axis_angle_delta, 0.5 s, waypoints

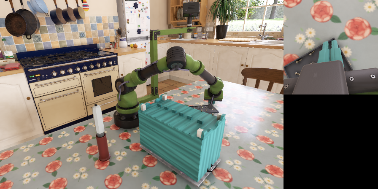R 207 465 35, -37 52 -77, 81 59 0, 6. Camera 718 -415 500, -75 53 -39, 59 80 -5

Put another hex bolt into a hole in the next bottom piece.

position: 2.5 -4.7 7.9; rotation: -0.90 -0.38 -0.20 13.0; gripper: 0.0
